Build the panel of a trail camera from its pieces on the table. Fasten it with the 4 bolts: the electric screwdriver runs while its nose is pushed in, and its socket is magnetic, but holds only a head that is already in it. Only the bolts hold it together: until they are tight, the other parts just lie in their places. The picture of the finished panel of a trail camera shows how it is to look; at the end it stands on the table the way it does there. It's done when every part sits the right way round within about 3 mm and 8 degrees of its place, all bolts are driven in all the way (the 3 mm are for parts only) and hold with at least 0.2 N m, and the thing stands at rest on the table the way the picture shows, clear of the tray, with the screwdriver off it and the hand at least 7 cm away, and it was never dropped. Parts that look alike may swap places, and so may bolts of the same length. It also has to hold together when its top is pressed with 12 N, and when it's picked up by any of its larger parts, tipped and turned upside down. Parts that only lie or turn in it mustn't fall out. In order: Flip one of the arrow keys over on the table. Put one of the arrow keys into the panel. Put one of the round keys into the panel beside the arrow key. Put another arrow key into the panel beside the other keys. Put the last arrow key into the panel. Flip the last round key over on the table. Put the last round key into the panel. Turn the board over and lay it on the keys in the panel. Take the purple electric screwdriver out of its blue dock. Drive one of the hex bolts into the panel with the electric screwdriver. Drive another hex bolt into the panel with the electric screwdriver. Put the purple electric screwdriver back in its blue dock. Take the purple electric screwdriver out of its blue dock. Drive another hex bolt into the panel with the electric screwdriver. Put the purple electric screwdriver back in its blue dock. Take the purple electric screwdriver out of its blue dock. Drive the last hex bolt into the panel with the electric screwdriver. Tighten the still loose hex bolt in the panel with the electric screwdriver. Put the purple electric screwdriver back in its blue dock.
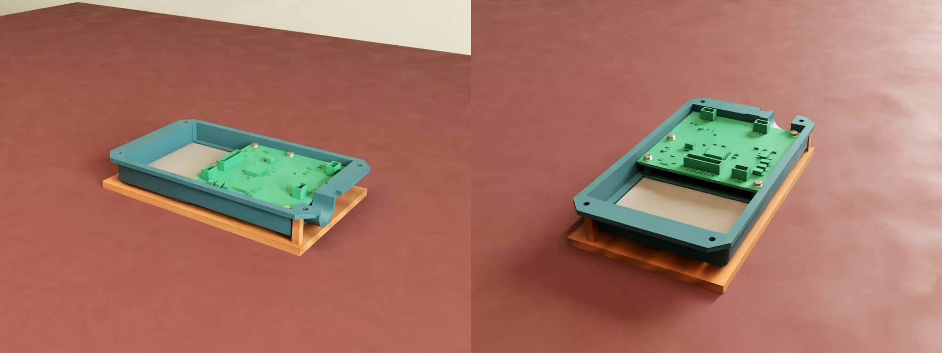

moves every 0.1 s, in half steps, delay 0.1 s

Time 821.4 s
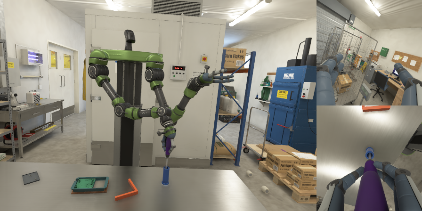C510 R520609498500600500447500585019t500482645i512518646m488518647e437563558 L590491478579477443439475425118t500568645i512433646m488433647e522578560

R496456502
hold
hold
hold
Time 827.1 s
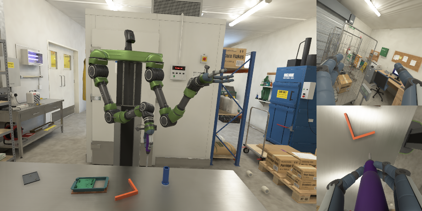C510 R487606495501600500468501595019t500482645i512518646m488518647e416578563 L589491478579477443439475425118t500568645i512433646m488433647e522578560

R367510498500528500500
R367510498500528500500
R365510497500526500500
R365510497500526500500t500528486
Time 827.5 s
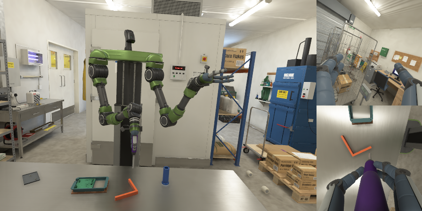C510 R465608494502600499483501599019t500482645i512518646m488518647e403585568 L589491478579477443439475425118t500568645i512433646m488433647e522578560

R364510495500526500500
R365512494500526500500
R363514493500526500500
R363514493500526500500
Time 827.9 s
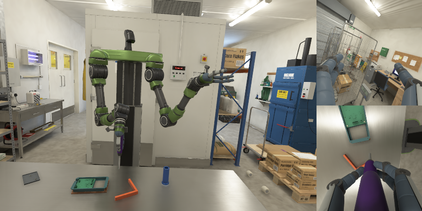C510 R443610493502600499498501600019t500482645i512518646m488518647e393588574 L589491478579477443439475425118t500568645i512433646m488433647e522578560

R365514494499526502500
R365512497499528502500
R367512498499528502500
R365512497500528500500
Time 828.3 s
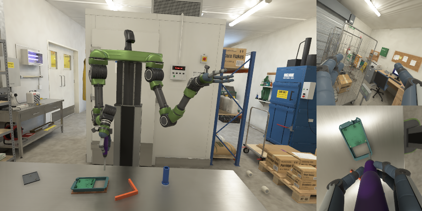C510 R421613491502600499513501599019t500482645i512518646m488518647e385590580 L589491478579477443439475425118t500568645i512433646m488433647e522578560

R368512496500526500500
R368512496500526500500
R369510495500526500500
R368508496500526500500
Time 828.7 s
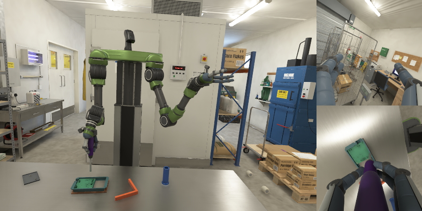C510 R400615490503600498528501596019t500482645i512518646m488518647e381591585 L589491478579477443439475425118t500568645i512433646m488433647e522578560

R366508495499526502500
R365510494499526502500
R365512494499528502500
R365512494500528500500
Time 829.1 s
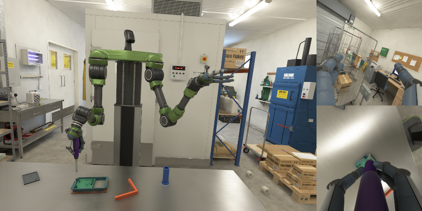C510 R379617489503600498542501591019t500482645i512518646m488518647e379591587 L589491478579477443439475425118t500568645i512433646m488433647e522578560

R366512495500526500500
R368514493500526500500
R368514493499526502500
R368512493499526502500
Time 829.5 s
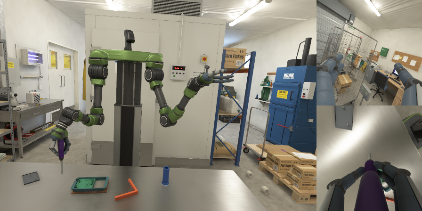C510 R357620487503600498555500583019t500482645i512518646m488518647e378591584 L589491478579477443439475425118t500568645i512433646m488433647e522578560

R369510495499526502500
R372510497499526502500
R384508498499524502500
R401506499499520502500
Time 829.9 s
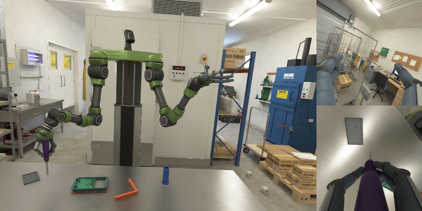C510 R336622486503600497567500574019t500482645i512518646m488518647e374590579 L589491478579477443439475425118t500568645i512433646m488433647e522578560

R427504501500514500500
R450502500500510500500
R472500501
hold
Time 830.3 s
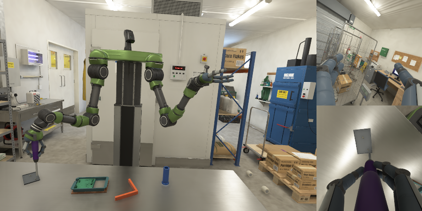C510 R321624485503600497574500567019t500482645i512518646m488518647e370589574 L589491477579477443439475425118t500568645i512433646m488433647e522578560

hold
hold
hold
hold
Ri500477489
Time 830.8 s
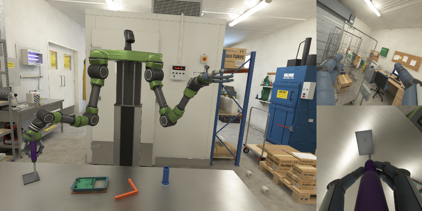C510 R320624485502600497574500567019t500482645i512517646m488518647e370589574 L589491478579477443439475425118t500568645i512433646m488433647e522578560

hold
hold
hold
hold
hold
hold
hold
Rt500527486
hold
hold
hold
hold
hold
hold
hold
hold
hold
hold
hold
hold
hold
hold
hold
hold
hold
hold
hold
hold
hold
hold
hold
hold
hold
hold
hold
hold
hold
hold
hold
Rm500474488
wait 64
R496502505
R495508506
R492518511
R492522514
R493522512
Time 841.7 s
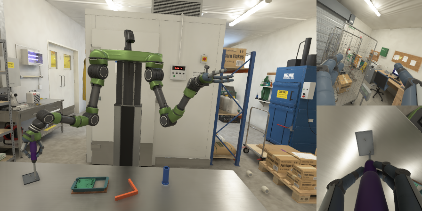C510 R320625485502600497574500567019t500482645i512517646m488518647e370589574 L589491478579477443439475425118t500568645i512433646m488433647e522578560

R496518509
R497514508
R498510506t500527487
R499506504
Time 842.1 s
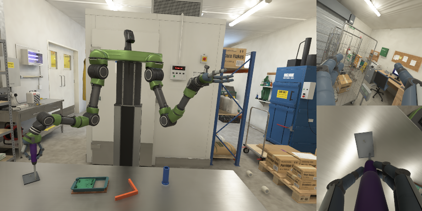C510 R319629487502600497574500567019t500482645i512517646m488518647e370589576 L589491478579477443439475425118t500568645i512433646m488433647e522578560

R500504503
hold
hold
hold
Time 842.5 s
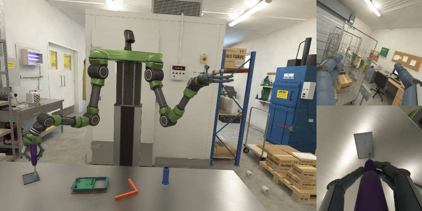C510 R319630487502600497574500567019t500482645i512517646m488518647e371589576 L589491478579477443439475425118t500568645i512433646m488433647e522578560

hold
hold
hold
hold
R499498502
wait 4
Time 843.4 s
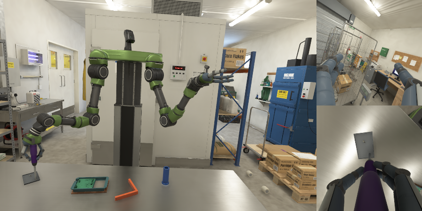C510 R319630487502600497574500567019t500482645i512517646m488518647e371589576 L589491478579477443439475425118t500568645i512433646m488433647e522578560

hold
hold
hold
hold
hold
hold
R499500502
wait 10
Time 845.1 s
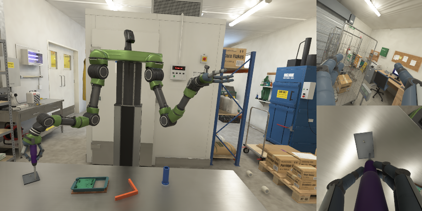C510 R319631487502600497574500567018t500482645i512517646m488518647e370589576 L589491478579477443439475425118t500568645i512433646m488433647e522578560

R497498500500502500500
R489498494500512500500
R480498490499526502500
R474498485499542502500
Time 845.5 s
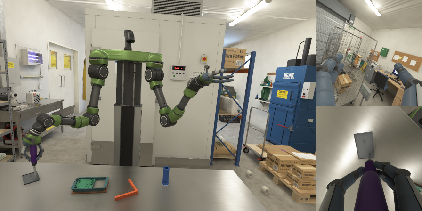C510 R318631487503600497576500565019t500482645i512517646m488518647e370589575 L589491478579477443439475425118t500568645i512433646m488433647e522578560

R470496483499556502500
R470496480500564500500
R470496480500568500500
R471498478500566500500
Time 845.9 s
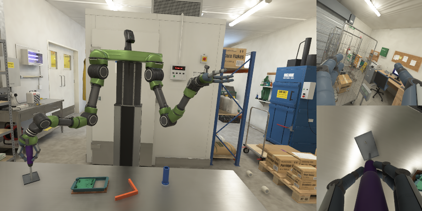C510 R314630484501600496591500542019t500482645i512517646m488518647e368588570 L589491478579477443439475425118t500568645i512433646m488433647e522578560

R474498478500562503500
R484498478500546503500
R496498479500530500500
R505498484500514500500
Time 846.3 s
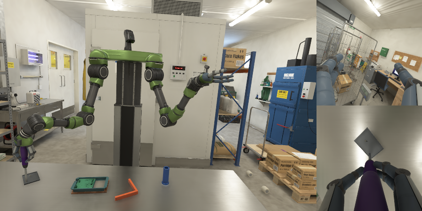C510 R310631480500600496600500509018t500482645i512517646m488518647e364585561 L589491478579477443439475425118t500568645i512433646m488433647e522578560

R507496488500506500500
R504494495
R499492502
R496488505
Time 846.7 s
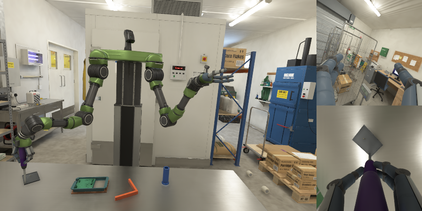C510 R310630478500600497600500503019t500482645i512517646m488518647e364584558 L589491478579477443439475425118t500568645i512433646m488433647e522578560

R496484505
R498478499
R499472492
R501470488
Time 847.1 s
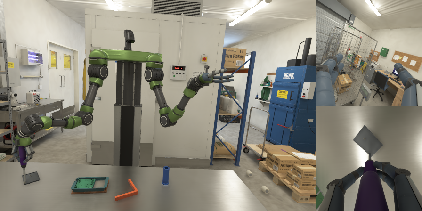C510 R310629478500600497600500503019t500482645i512517646m488518647e364584558 L589491478579477443439475425118t500568645i512433646m488433647e522578560

R501474488
hold
hold
hold
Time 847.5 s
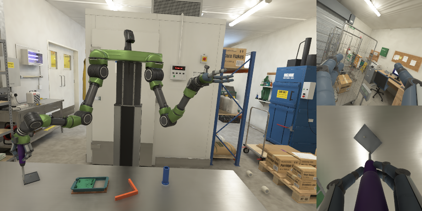C510 R310625476500600496600501503019t500482645i512517646m488518647e363583556 L589491477579477443439475425118t500568645i512433646m488433647e522578560

hold
hold
hold
hold
hold
hold
R500496503
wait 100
Rm500473488
hold
hold
hold
hold
hold
hold
hold
hold
hold
hold
hold
hold
R499494502 L499496504
R499482502e500486497 L499484504e500488497
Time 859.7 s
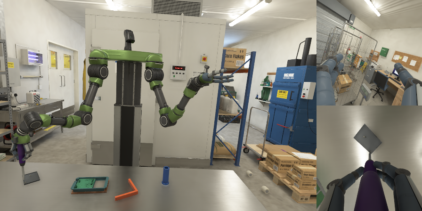C510 R310625476500600497600501503018t500482645i512517646m488518647e363583556 L589491478579477443439475425118t500568645i512433646m488433647e522578560

R500468503e500472497 L499470504e500472497
R500458503e500462497 L500460503e498462499
R500464503 L500466503
hold
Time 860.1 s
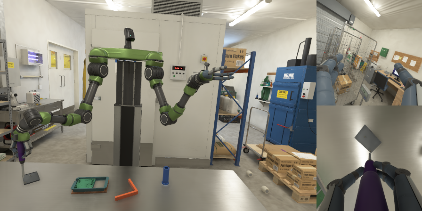C510 R310620476499600496600501503018t500482645i512517646m488518647e363579556 L589487478579477443439475425118t500568645i512433646m488433647e522575560

hold
hold
hold
hold
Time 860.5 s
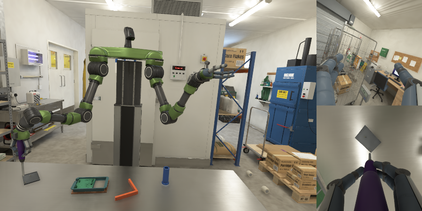C510 R310619476500600497600501503018t500482645i512517646m488518647e363578556 L589485477579477443439475425118t500568645i512433646m488433647e522573560

hold
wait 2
R498500506498504496500
R497502510495508494500
R492508521492516487500
